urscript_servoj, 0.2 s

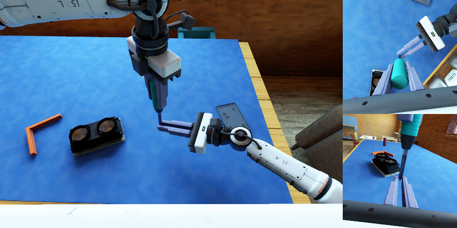R joints 17 35 -52 96 -72 25 -79, 438 31 91, 33 91 -26, 94 -34 0, 11. L joints 98 19 -95 95 -83 86 26, 440 39 238, -1 0 -100, -76 -65 0, 33. Torso joints 409. Base. Head 0 56. Camera 141 0 605, 56 0 -83, 0 -100 0
servoj([0.3006, 0.6076, -0.9102, 1.6815, -1.2499, 0.4288, -1.3707]) # right
rq_move(233) # right
servoj([1.7080, 0.3301, -1.6657, 1.6615, -1.4465, 1.5075, 0.4504]) # left
rq_move(188) # left
set_torso([0.409])
set_base([0.000, 0.000, 0.0000])
set_head([-0.0020, 0.9769])

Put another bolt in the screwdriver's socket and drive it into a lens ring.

servoj([0.2984, 0.6081, -0.9096, 1.6809, -1.2496, 0.4290, -1.3725]) # right
rq_move(235) # right
servoj([1.7165, 0.3323, -1.6604, 1.6648, -1.4417, 1.5162, 0.4527]) # left
rq_move(254) # left
set_base([0.000, 0.000, 0.0001])
